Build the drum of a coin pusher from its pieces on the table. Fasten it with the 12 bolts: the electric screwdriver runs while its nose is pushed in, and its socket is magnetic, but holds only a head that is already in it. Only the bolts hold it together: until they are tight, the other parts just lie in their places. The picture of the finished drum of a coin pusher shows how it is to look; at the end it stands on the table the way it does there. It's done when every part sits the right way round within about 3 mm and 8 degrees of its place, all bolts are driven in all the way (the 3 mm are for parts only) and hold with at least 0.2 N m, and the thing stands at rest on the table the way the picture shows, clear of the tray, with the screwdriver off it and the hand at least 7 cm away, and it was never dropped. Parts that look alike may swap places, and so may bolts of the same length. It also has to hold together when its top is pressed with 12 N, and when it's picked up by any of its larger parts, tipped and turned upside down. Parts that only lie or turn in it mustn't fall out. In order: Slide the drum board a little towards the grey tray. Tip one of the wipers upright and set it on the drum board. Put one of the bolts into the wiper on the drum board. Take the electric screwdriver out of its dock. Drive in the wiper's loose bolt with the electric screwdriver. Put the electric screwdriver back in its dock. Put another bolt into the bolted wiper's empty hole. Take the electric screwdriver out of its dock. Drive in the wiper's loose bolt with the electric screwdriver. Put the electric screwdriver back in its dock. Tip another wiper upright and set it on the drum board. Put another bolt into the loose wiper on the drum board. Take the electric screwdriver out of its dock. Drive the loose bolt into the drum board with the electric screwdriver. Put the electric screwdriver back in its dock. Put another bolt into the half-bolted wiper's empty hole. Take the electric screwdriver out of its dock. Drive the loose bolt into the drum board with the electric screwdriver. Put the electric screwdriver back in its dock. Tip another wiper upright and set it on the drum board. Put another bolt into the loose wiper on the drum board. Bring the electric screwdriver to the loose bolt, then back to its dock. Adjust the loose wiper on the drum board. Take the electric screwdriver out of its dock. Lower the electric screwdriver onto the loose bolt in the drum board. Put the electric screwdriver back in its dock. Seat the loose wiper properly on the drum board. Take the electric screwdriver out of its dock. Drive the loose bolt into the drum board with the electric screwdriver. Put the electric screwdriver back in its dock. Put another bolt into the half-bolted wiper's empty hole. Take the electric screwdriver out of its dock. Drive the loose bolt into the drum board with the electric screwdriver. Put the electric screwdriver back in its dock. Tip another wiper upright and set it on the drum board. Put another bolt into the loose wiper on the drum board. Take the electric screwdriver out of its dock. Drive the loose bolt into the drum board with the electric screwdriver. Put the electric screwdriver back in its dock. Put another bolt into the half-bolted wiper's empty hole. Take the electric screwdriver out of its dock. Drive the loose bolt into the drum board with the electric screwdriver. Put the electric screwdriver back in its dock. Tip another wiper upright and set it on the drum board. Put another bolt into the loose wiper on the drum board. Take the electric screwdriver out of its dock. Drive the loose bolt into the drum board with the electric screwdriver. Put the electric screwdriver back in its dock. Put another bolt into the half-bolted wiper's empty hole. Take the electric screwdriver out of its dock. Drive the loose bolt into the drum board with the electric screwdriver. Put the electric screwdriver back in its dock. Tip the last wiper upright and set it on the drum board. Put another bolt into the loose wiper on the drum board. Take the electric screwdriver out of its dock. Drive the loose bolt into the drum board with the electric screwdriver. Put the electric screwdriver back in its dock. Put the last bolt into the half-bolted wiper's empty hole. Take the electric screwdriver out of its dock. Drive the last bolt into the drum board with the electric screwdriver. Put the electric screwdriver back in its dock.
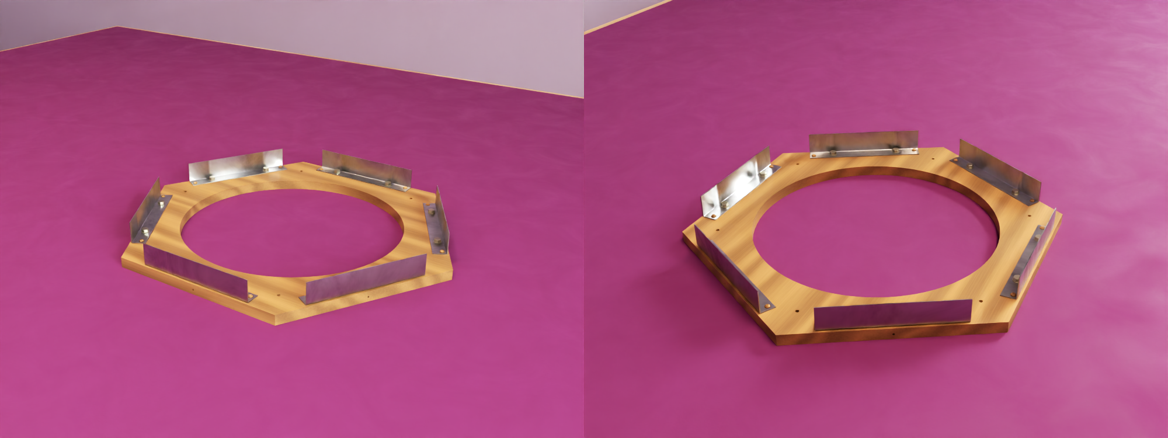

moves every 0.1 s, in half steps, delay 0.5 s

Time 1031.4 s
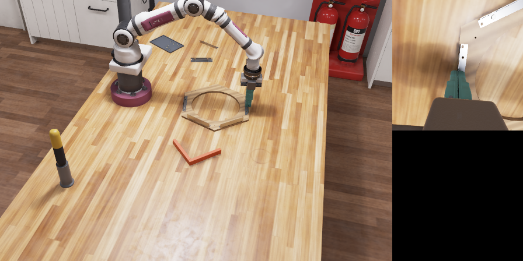C542 R558774596500600500400500507000

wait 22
R500504500500500500514
R500504500500500500512
hold
hold
R500496500
R500484500
R500474500
R500472500
R500476500
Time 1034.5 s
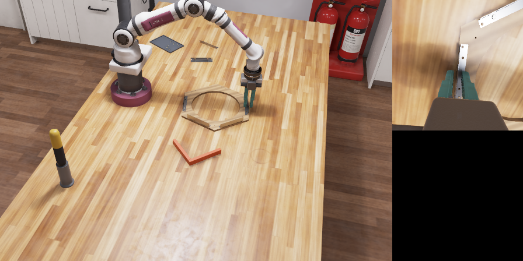C542 R558775596500600500400500507012

R500484500
hold
hold
hold
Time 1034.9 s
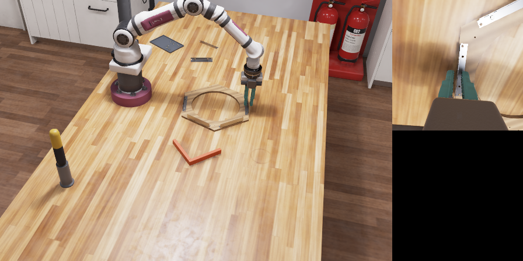C542 R558771596500600500400500507012

hold
hold
hold
hold
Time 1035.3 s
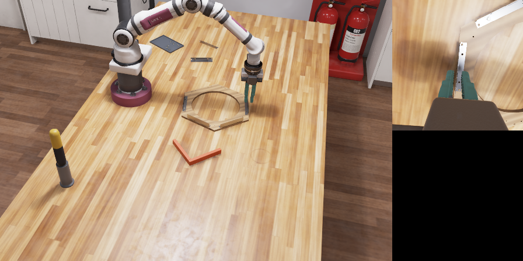C542 R558769596500600500400500507012

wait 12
R496498505
R488494516
R477492535
R460492561498498499500
R449494580498498499503
R442496590498498499500
R439498593500498500500
R436498594500498500495
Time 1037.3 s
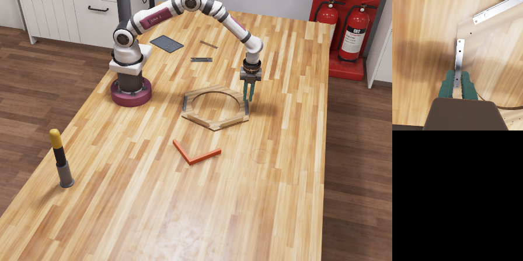C542 R555768599500600500400500507012

R438498594501496498500
R438500594501496498500
R438500594501496498500
R437500596
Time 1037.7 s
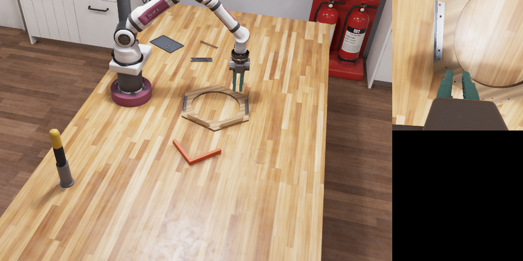C542 R544767617502600498400502505015

R437500596503498499500
R437502596503496499500
R437502596504496497500
R437502596
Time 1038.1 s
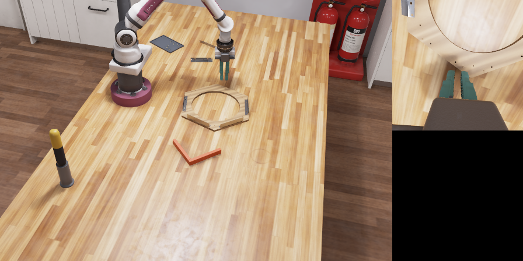C542 R531767636504600497400505503010

R435502595505496498500
R435502595
R435502595504496500500
R437504596506496501500
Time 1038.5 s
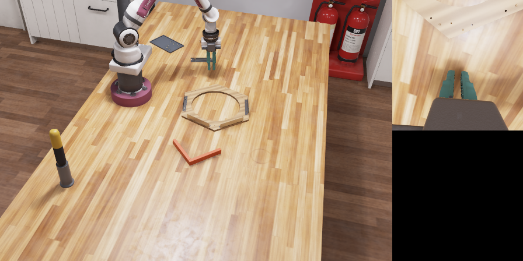C542 R518767656507600497400507500010

R437504596507496499500
R437502596507496499500
R437502596506496501500
R439504597508496502500
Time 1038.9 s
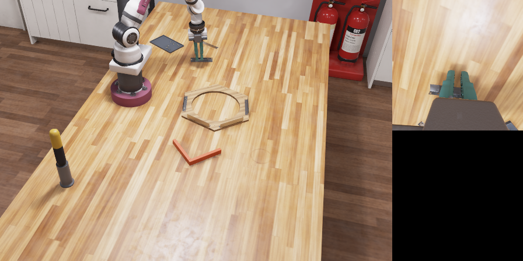C542 R505767675509600499400509498010

R439504597
R438506599508496502500
R439506595
R447506583505498503500
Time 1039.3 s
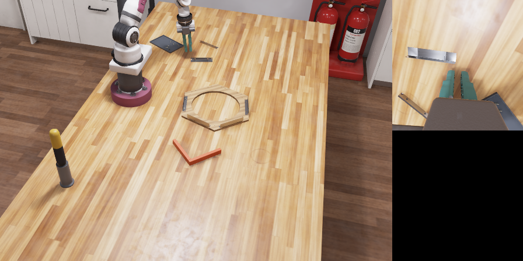C542 R493768694511599502401511496010

R457506568505498503500
R469508547
R480508528
R491504514
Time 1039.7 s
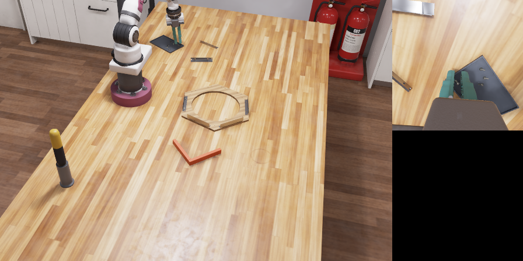C542 R480769714511599506401511494010

hold
hold
hold
hold
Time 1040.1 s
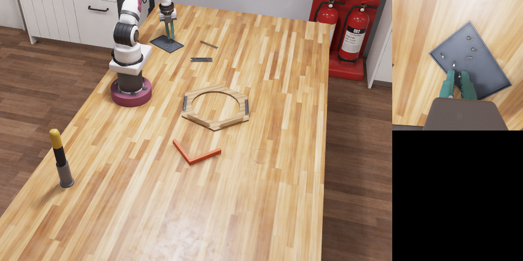C542 R473770724510599507401510493010

hold
hold
hold
hold
hold
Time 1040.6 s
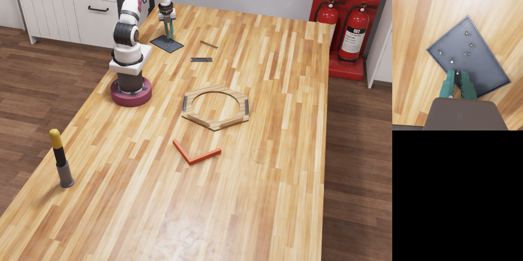C542 R473770724510599508401510493010

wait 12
R500506504
R501522516
R501538525
R500536522
R501520512
hold
hold
R500500500
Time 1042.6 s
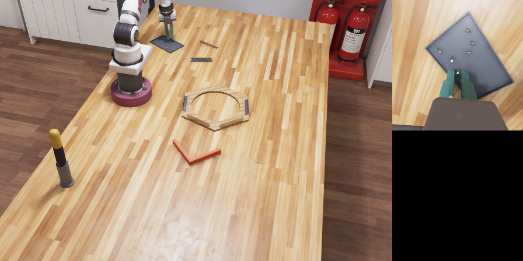C542 R473773726509599508401510493010

hold
hold
hold
hold
hold
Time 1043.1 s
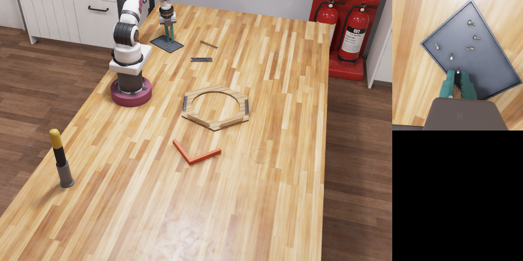C542 R473777729510599508401510493010

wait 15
R500500500500500500490
hold
hold
hold
hold
hold
hold
hold
hold
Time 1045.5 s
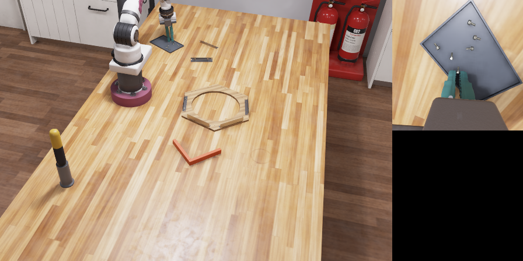C542 R473777729510599508401510493006

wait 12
R500492500
R502476496
R510462485496502503500
R529458458491504509500
R546462431485508522500
R556470414480514537500
R558478410479516550500
R557484412485518559500
R555486416495520562500
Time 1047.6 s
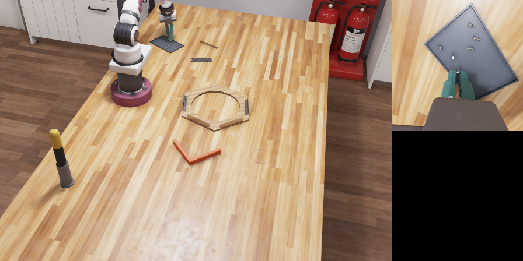C542 R475772726508599507401509494006

R554490415507524561500
R554492415519526558500
R554492415529530551500
R555492416537536544500
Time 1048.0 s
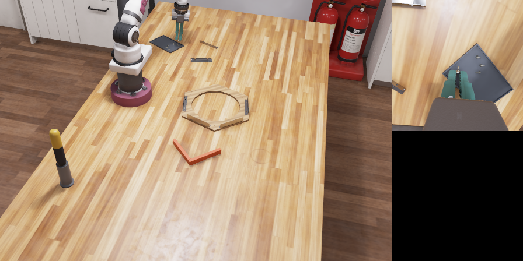C542 R486766709481598496402481504006

R554494415543540536500
R553494417548546529500
R553494417551550518500
R554494419550556506500
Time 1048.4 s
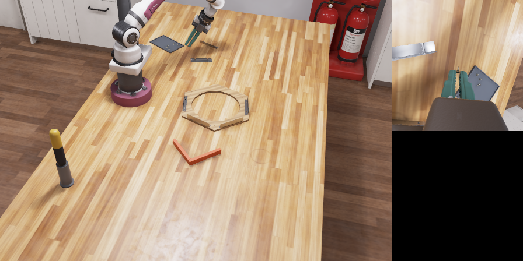C542 R497763692442581510420442516006

R550496422546558497500
R549498424543562489500
R550498426535564481500
R549498428527566475500
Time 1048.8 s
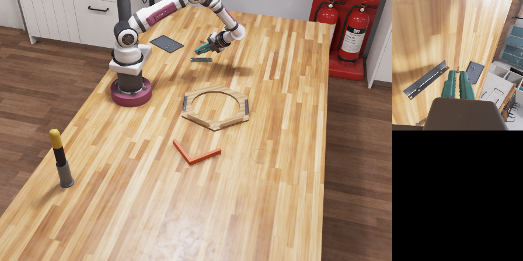C542 R508762674435556552442420514006

R546498431521566470500
R543498432514568467500
R542498434505568467500
R543498436496568467500
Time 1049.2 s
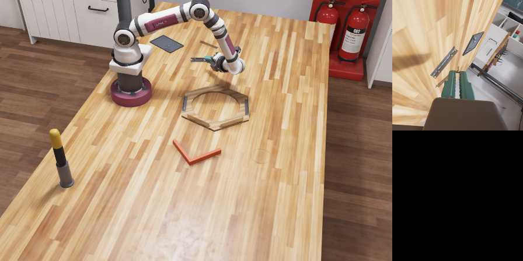C542 R518761658468533589444418510006

R542498438489568466500
R542500438482568467500
R541500437476568471500
R541500437470566475500
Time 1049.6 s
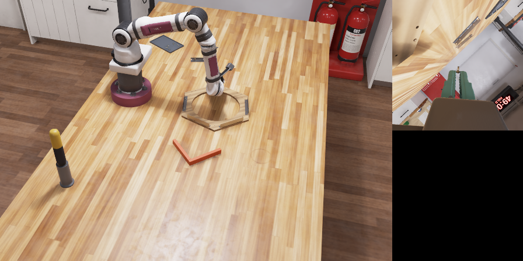C542 R528760644519521596436429529006

R542502440464566478500
R542504440459564483500
R541504442457562488500
R541504442457558493500
